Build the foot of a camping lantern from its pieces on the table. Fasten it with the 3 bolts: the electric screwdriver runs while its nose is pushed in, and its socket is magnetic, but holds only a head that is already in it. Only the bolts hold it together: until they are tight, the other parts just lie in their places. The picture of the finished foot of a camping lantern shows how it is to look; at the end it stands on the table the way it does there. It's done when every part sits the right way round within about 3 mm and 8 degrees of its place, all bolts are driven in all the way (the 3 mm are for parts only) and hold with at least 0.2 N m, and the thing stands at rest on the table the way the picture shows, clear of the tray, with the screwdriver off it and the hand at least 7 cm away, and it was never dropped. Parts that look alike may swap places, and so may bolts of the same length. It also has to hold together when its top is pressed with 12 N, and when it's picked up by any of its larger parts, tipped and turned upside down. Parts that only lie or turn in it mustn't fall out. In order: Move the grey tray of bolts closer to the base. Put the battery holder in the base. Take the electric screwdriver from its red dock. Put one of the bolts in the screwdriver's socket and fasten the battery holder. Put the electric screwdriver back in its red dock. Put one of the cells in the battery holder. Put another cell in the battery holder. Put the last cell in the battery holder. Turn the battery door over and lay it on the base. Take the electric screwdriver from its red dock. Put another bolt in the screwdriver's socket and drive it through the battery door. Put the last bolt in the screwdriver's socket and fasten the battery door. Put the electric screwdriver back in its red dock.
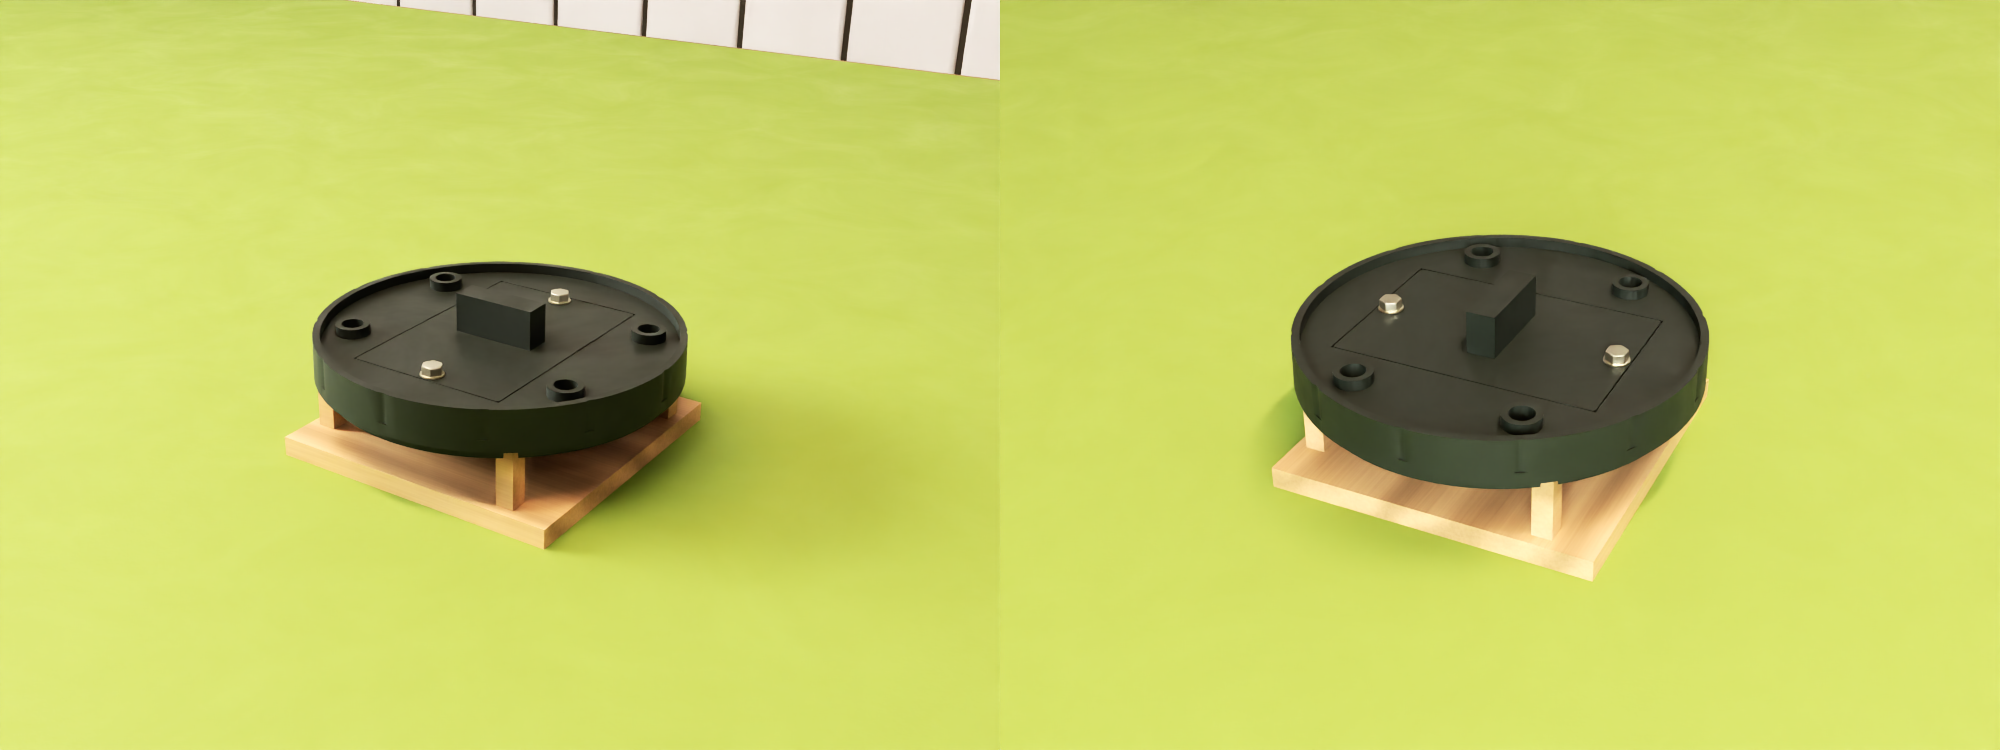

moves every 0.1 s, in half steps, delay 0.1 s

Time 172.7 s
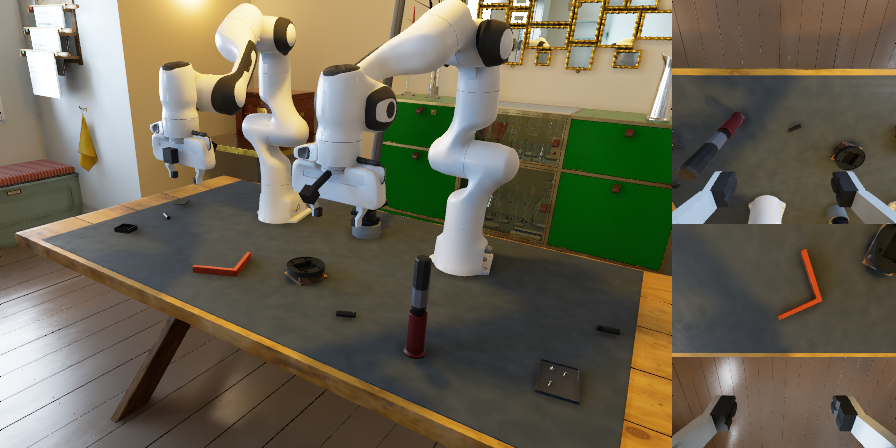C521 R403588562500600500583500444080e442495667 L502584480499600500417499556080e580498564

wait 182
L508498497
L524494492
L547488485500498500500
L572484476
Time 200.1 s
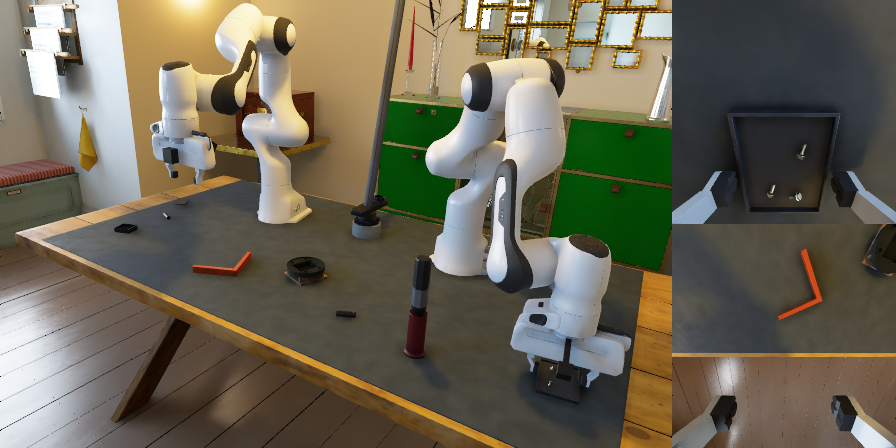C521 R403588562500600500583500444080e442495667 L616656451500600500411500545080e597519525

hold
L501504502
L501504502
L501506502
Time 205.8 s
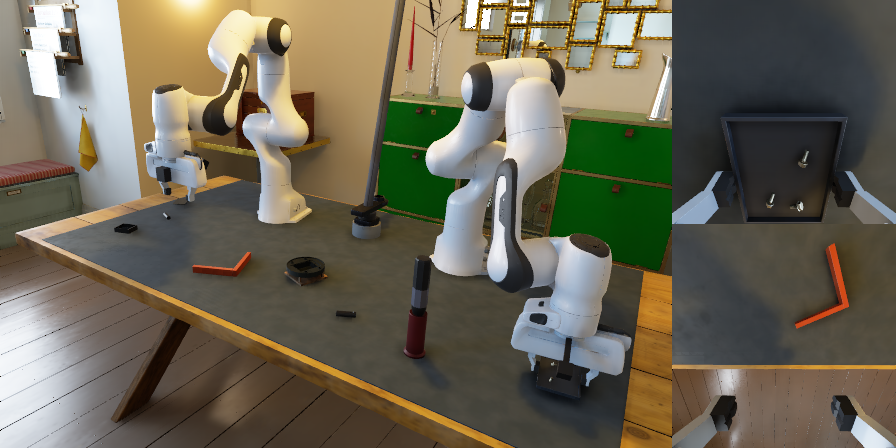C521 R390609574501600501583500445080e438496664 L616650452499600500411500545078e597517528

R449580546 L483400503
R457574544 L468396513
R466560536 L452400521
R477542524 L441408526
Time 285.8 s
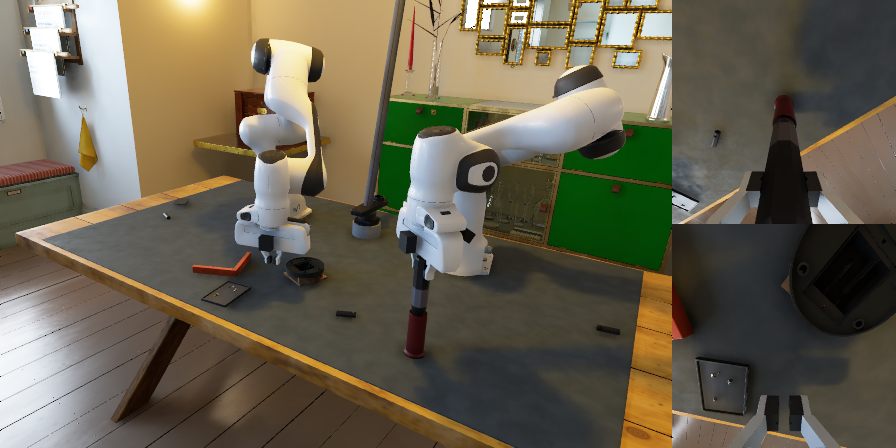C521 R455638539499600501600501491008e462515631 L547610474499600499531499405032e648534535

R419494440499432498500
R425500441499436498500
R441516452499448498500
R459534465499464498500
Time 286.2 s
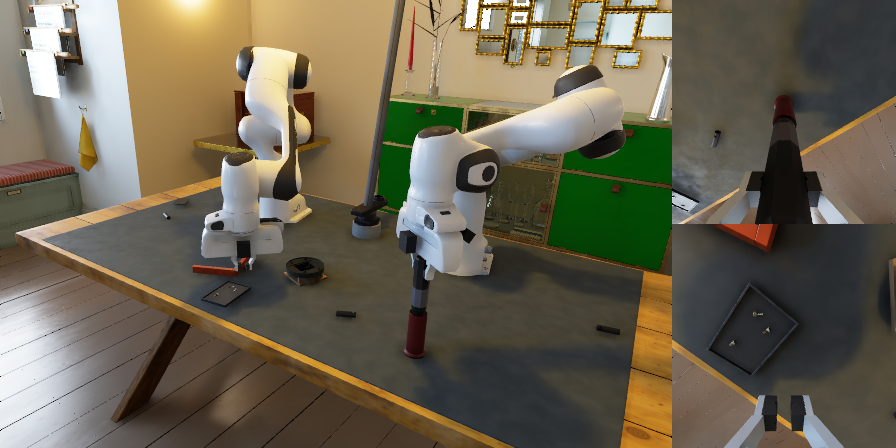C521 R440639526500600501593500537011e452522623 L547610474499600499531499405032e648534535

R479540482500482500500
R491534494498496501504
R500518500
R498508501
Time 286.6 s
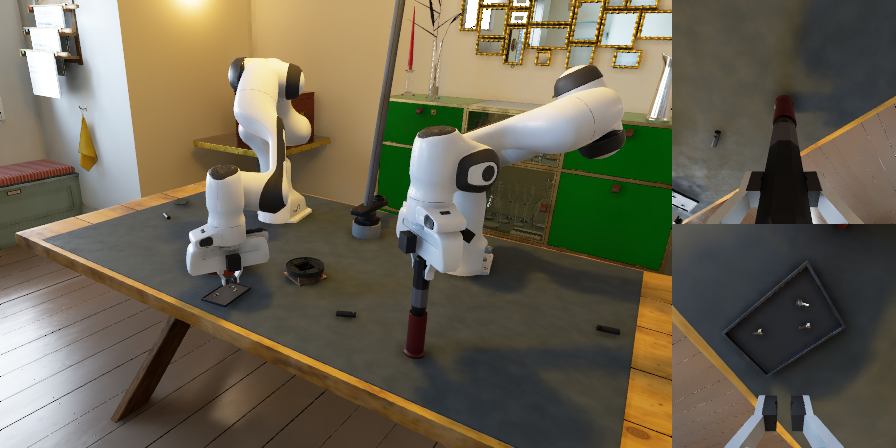C521 R437645524500600501590500544011e450527619 L547610474499600499531499405032e648534535

hold
R502500499500500500497
hold
hold
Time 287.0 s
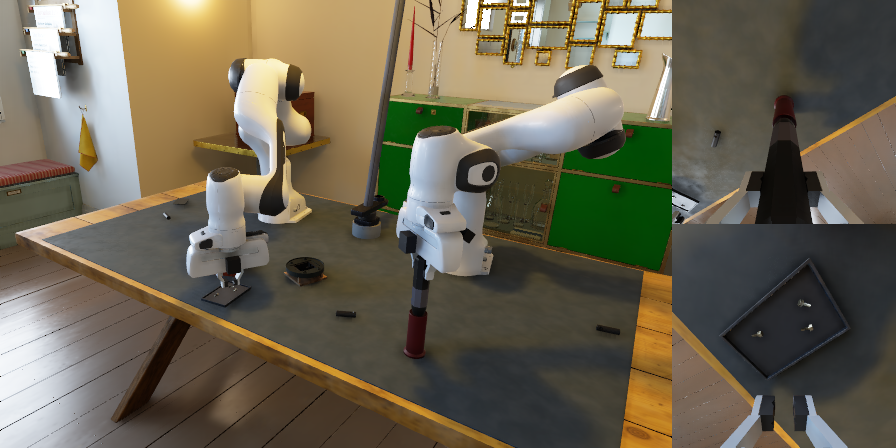C521 R437646524500600501590500544012e450527619 L547610474499600499531499405032e648534535

hold
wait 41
R499498503500508500500
R498498508500522500500
R498496515500542500503e519492507
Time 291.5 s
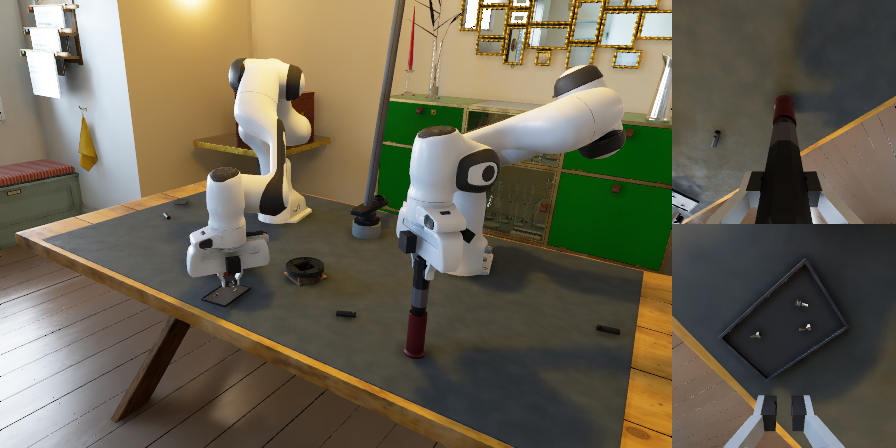C521 R437645525500600500593500537012e451526620 L547610474499600499531499405032e648534535

R498498523500562500500
R497496525500574500500
R494496528500580500500
R496496528500580500497
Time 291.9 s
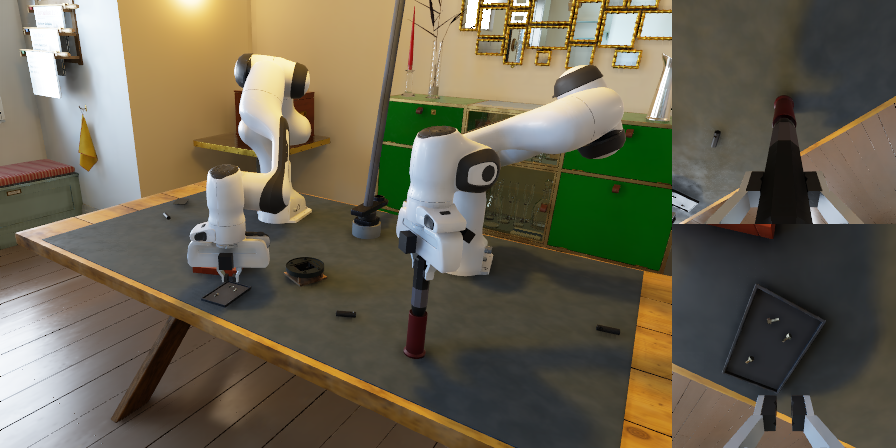C521 R436644530500600500598499479015e455523622 L547610474499600499531499405032e648534535

R496500528501578502500
R497512525503572501500
R498528520500562500500
R500540514500542500500
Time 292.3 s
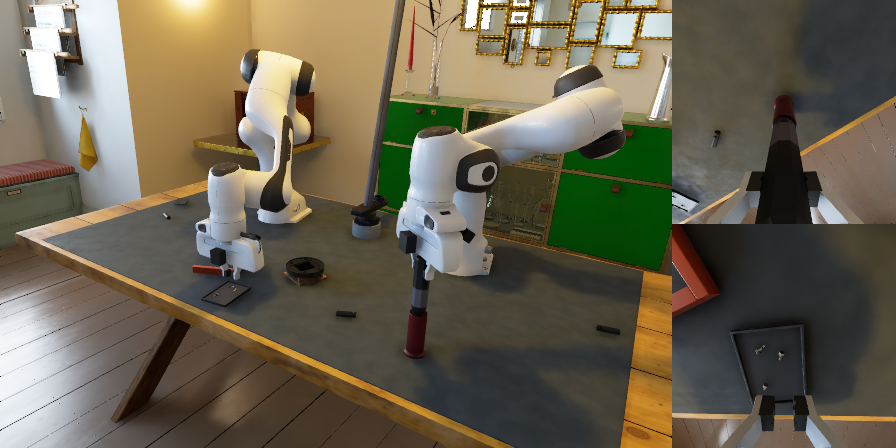C521 R435648535500600500575500434015e459523623 L547610474499600499531499405032e648534535

R501538509500518500500
R499524503
hold
hold
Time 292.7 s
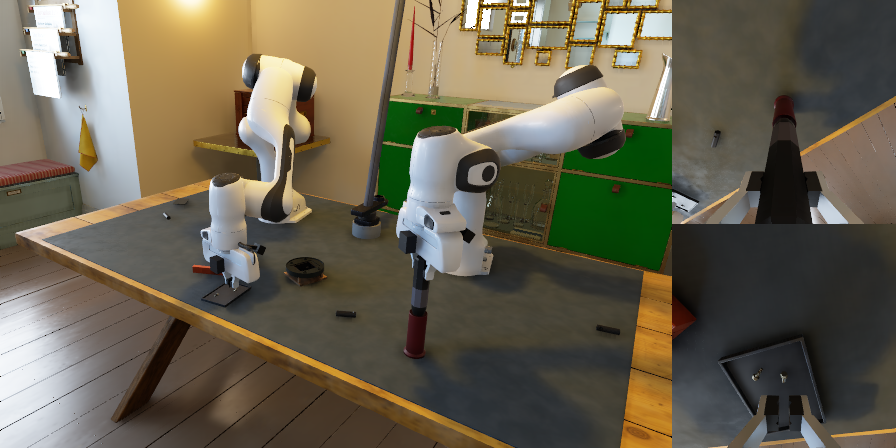C521 R435652536500600500573500431008e460526621 L547610474499600499531499405032e648534535

hold
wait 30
R499506498
R498512497
R495516496
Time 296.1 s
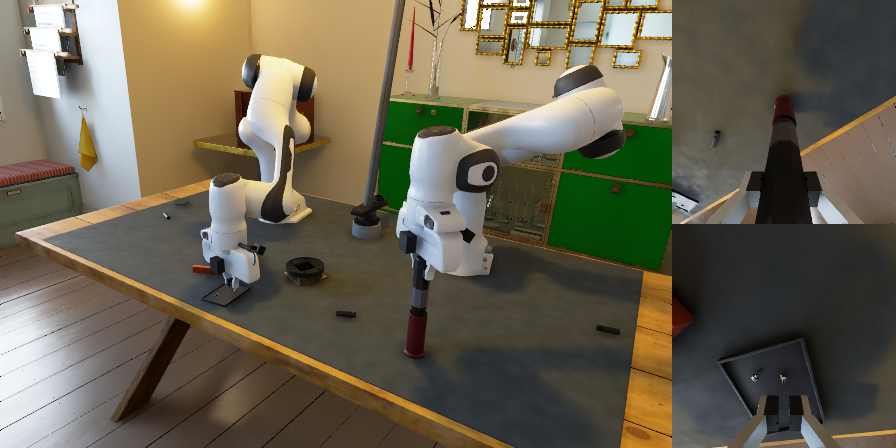C521 R435654536500600500573500431008e460526620 L547610474499600499531499405032e648534535

R496514498e506512491
R497510499
R502504499
hold
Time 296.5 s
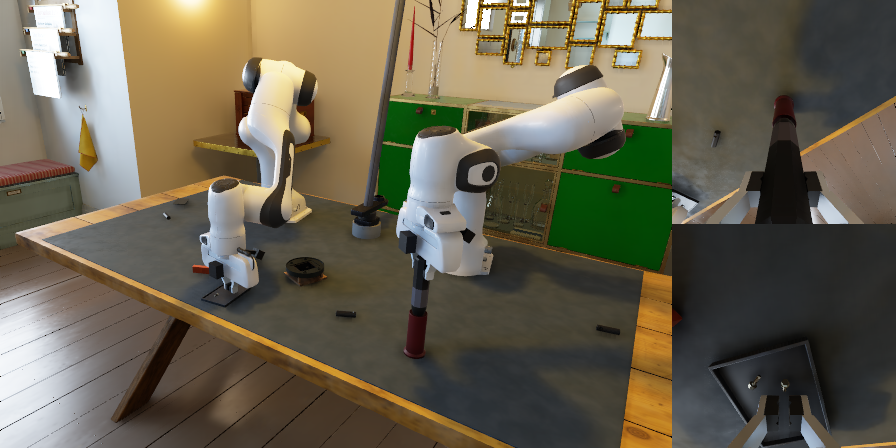C521 R434656535500600500573500431008e460528619 L547610474499600499531499405032e648534535

hold
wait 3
R500502500
R500506500
R498506501
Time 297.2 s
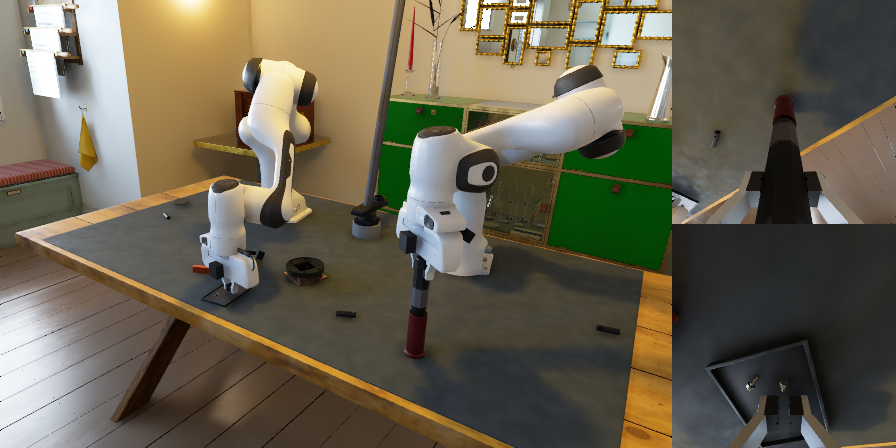C521 R434656535500600500573500431008e460528619 L547610474499600499531499405032e648534535

R498504501
R500502500
R502504499
R500504500
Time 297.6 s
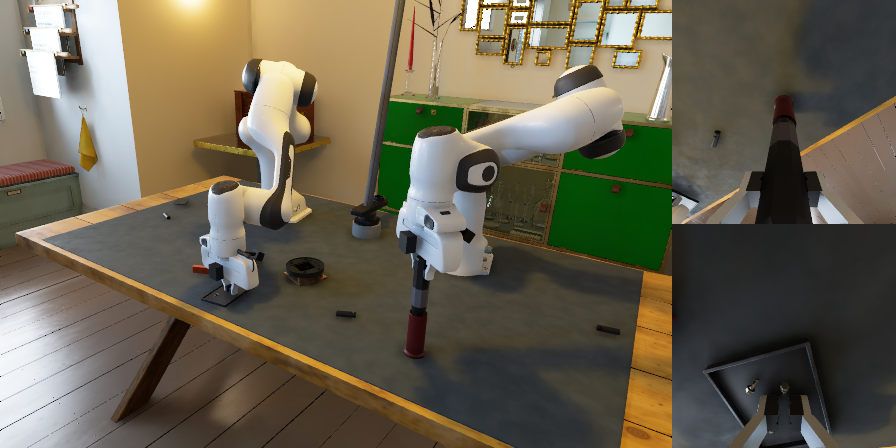C521 R434657535500600500573500431008e460529619 L547610474499600499531499405032e648534535

hold
hold
R500502500500500500492
hold
hold
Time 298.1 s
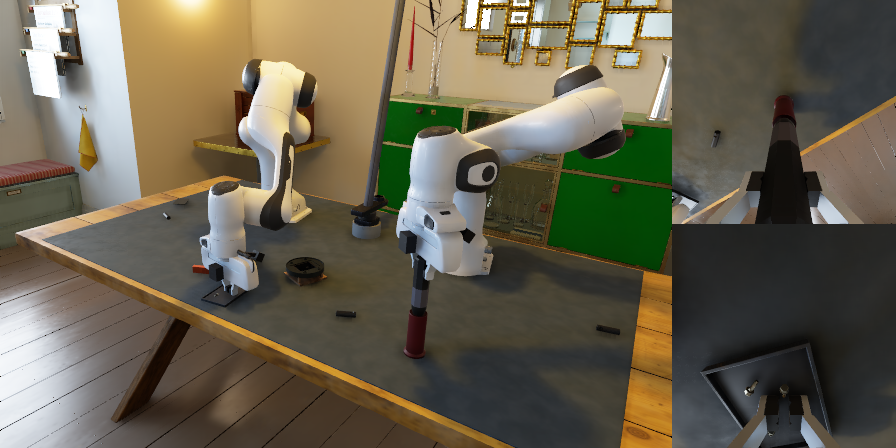C521 R434657535500600500573500431002e460529619 L547610474499600499531499405032e648534535

hold
hold
hold
hold
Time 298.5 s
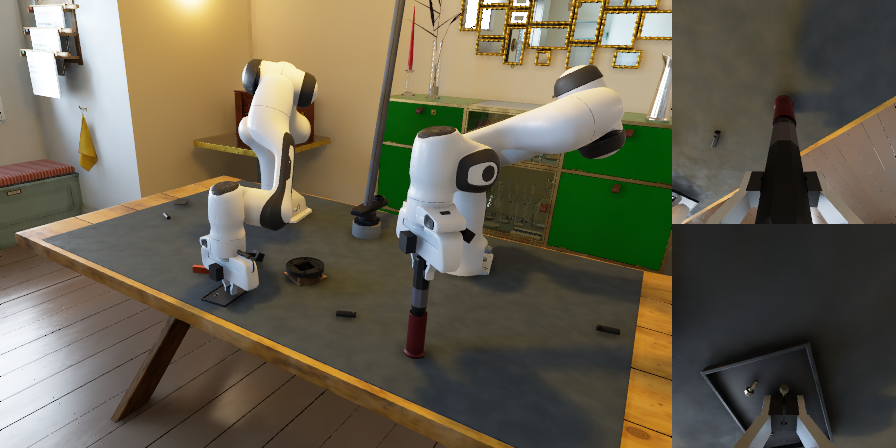C521 R434657535500600500573500431002e460529619 L547610474499600499531499405032e648534535

hold
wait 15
R500502500500500500509
R500496500
R499486503
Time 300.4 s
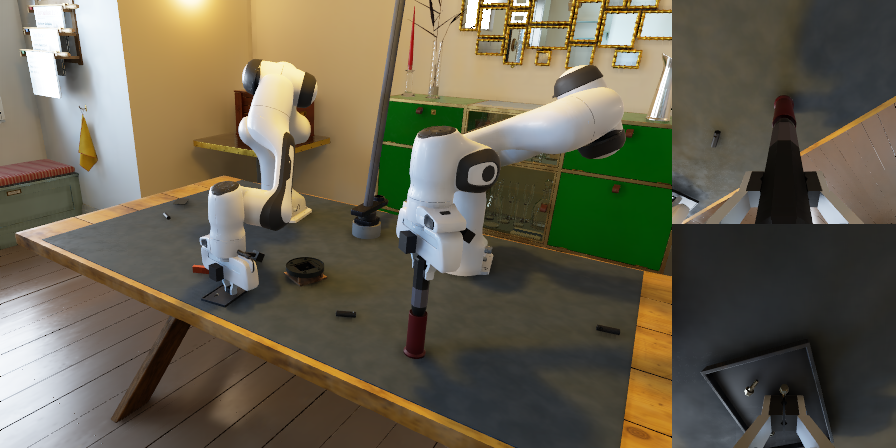C521 R434657535500600500573500431002e460529619 L547610474499600499531499405032e648534535

R504482507500490500500
R510482512500474500500
R514492519500464500500
R514502522500462500509
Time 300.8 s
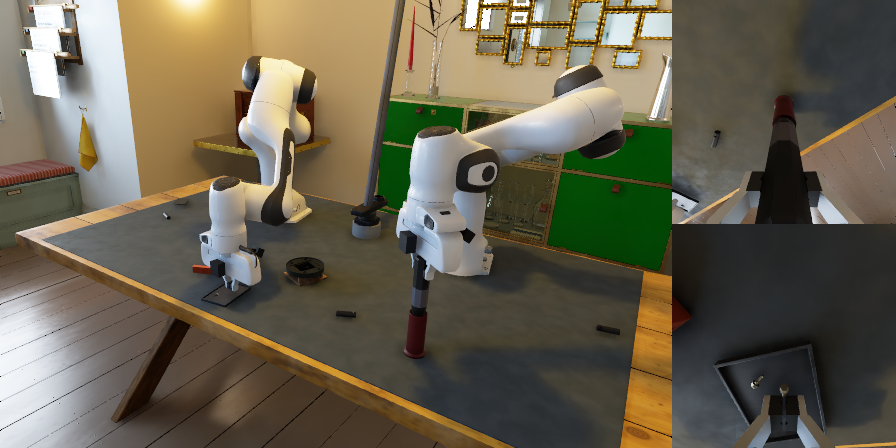C521 R436654537500600500581500441003e460525621 L547610474499600499531499405032e648534535

R511510517502472499500
R505512508
R499512503500498500500
R500510500
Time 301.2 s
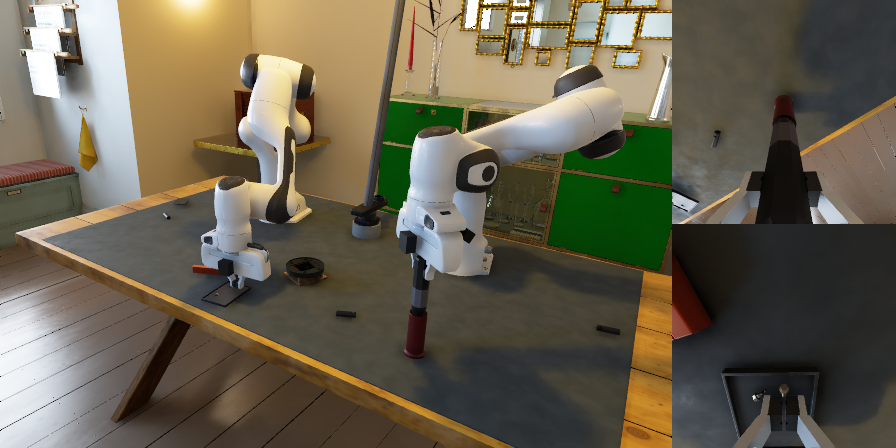C521 R437656540501600501589500455003e459525621 L547610474499600499531499405032e648534535

R503506501
R502502503
R503500505
hold
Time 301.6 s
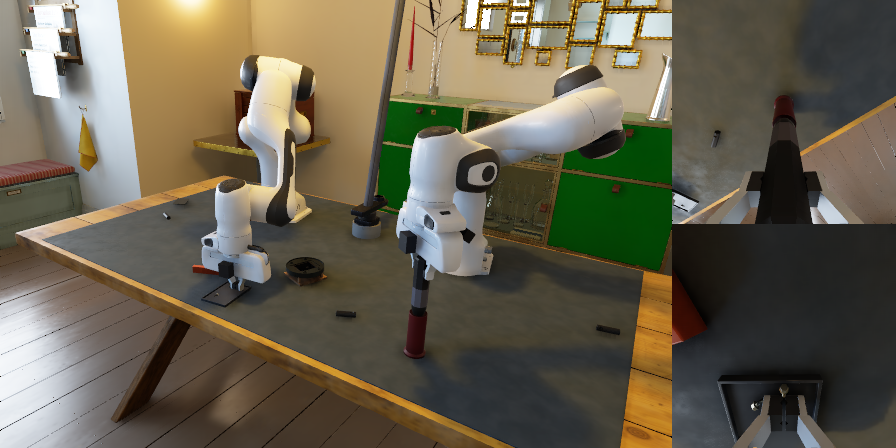C521 R438657541500600500589500455003e459525621 L547610474499600499531499405032e648534535

R503500505
R503500508
R503500508
R503500508
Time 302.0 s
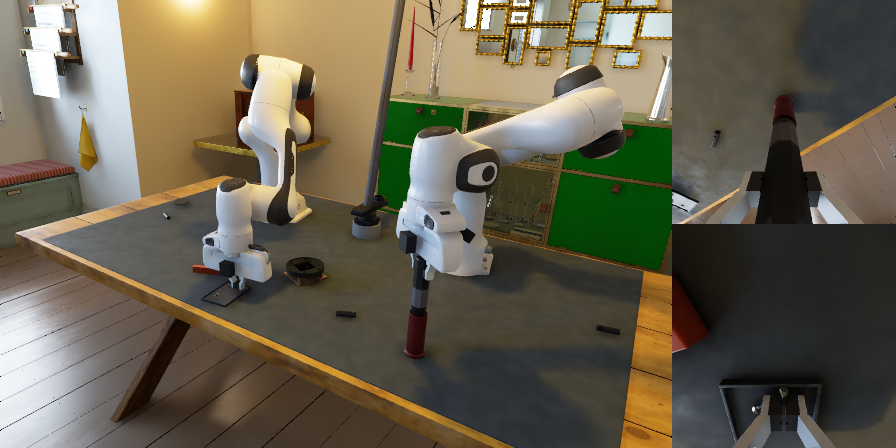C521 R438657542500600500589500455003e459525622 L547610474499600499531499405032e648534535

R503500505 Le502508496
hold
hold
hold
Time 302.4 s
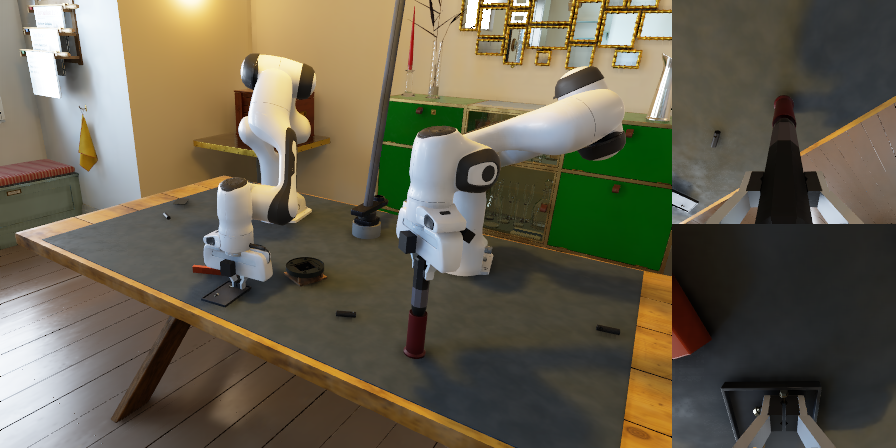C521 R438657542500600500589500455003e459524622 L547610474499600499531499405032e648535535

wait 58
R502502503500500500490
L500492500
L500480500
R500500500 L500456500
R498498497 L500428500
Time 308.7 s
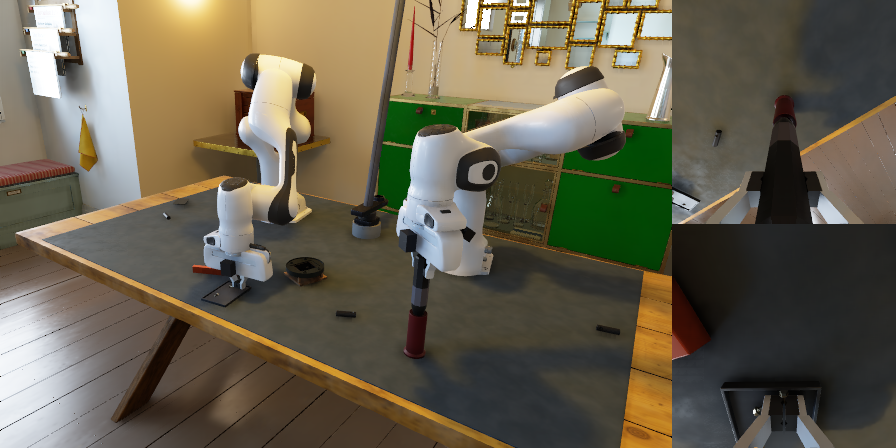C521 R438657542500600500589500455002e459524622 L547608474499600500531500405032e648534536

R497486495 L500404500
R498470497 L502394499e497478518
R503444501498504497500 L498392501500494500500
R505420508497510492500 L491396508500486500500
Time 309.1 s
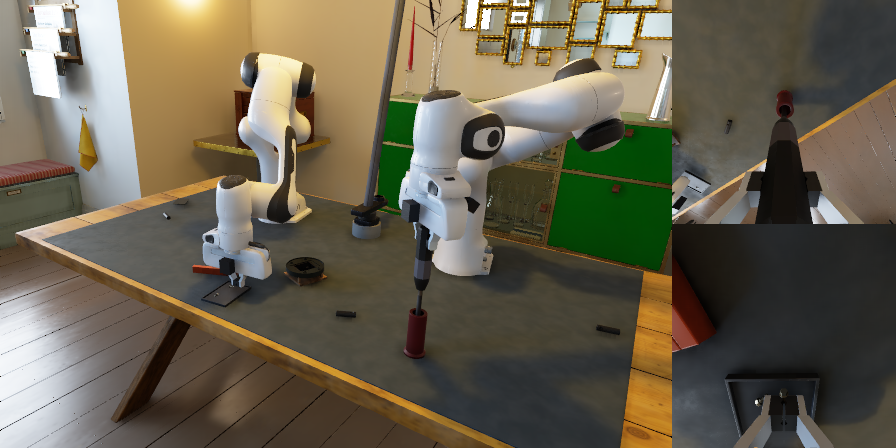C521 R438653542501600500589499455002e459521625 L547588474499600500532500405032e648529540

R510418515491522482500 L477420527499466498500
R516442525485536469500 L462456548499442498500
R519470533484544460500 L450484562502428499500e473460521
R519482533486544459500 L446496565500424500500
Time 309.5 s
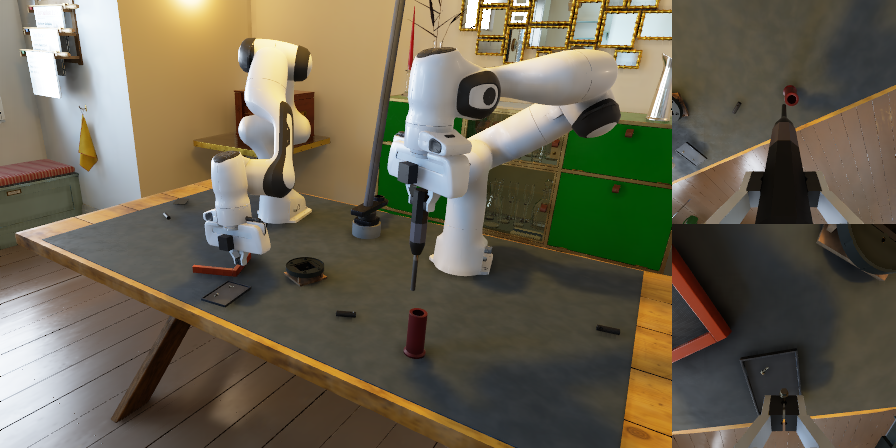C521 R441638547519597488574477436002e452510635 L540574483500600500566500425032e643520545

R521488534489544457500 L445502563500422500500
R521488534492542453500 L443502564500422500500e464460522
R519488533495540451500 L443500564501424502500
R519486533497538450500 L442498562499424503500
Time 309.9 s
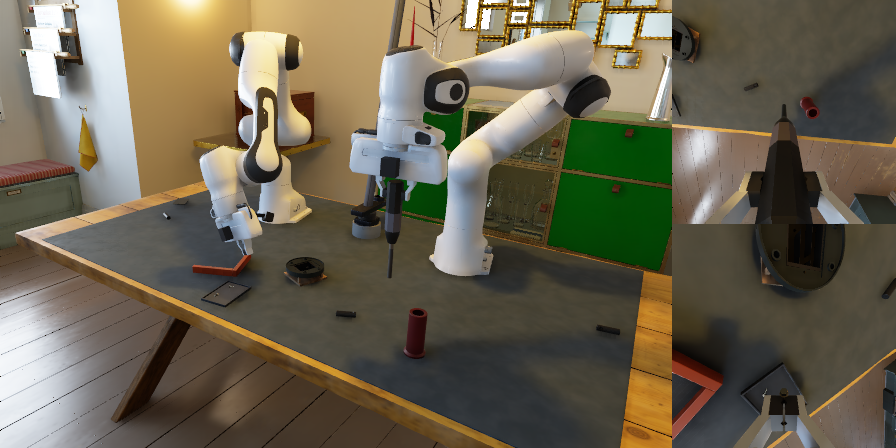C521 R445636553540588473544456422002e446506641 L530575495500600500594500467032e635511550

R519488533500536448500 L443500564500424500500
R519488533502534447500 L445502563500422500500
R519488533505532445500 L447504562500422500500e456470528
R517486532506530442500 L446504560500422500500
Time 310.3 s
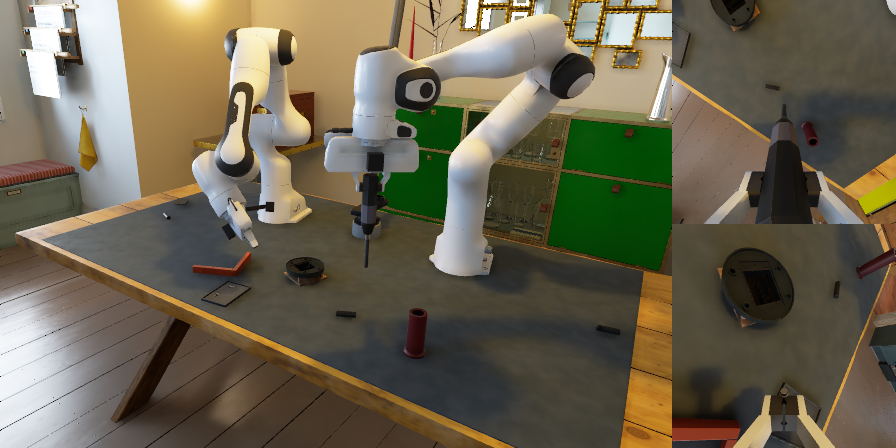C521 R449633560560569460504447415002e442504645 L518576509500600500597500524032e625503556

R517486532508526441500e482502502 L446502560500424500500
R516486533508522441500 L445502563500424500500
R519484533509518440500 L443502564498422501500
R516486533511516439500 L442502565498422501500
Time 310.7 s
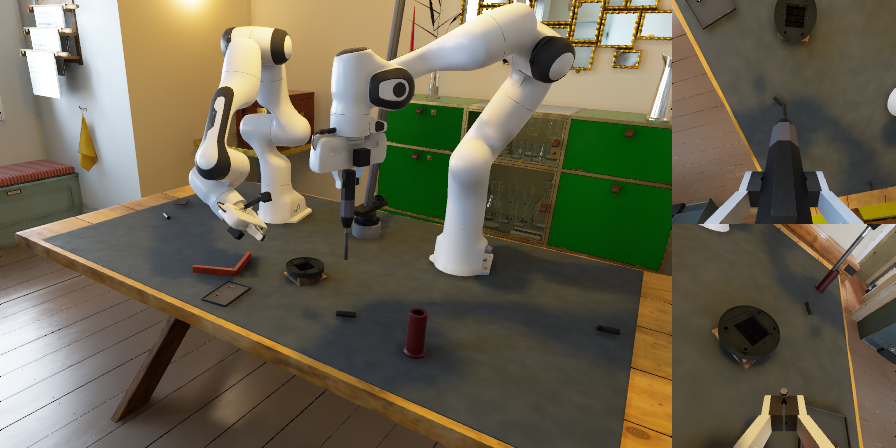C521 R453629568576540449464462415002e438504645 L504577523500600500562500579032e614498563

R516488533513514438500 L445502563500424500500e454486524
R515488535512510436500 L447502562501424502500
R513502532510506441500 L447502562501424502500
R509524530510502451500 L445500563500422500500
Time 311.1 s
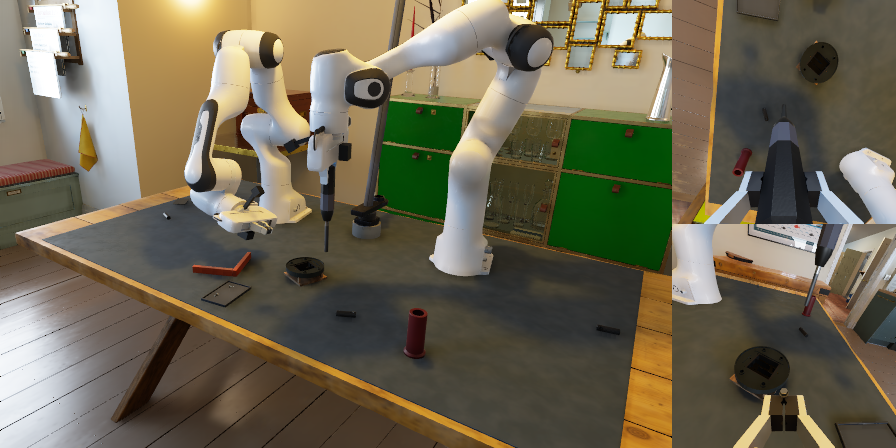C521 R456627574583510445446489417002e431509640 L493578537499600500509500600032e604495569

R506536520508500467500 L445498563500422500500
R504536510504500483500 L446500565500424500500
R501524502500500496500 L446502565500424500500
L444504566500422500500
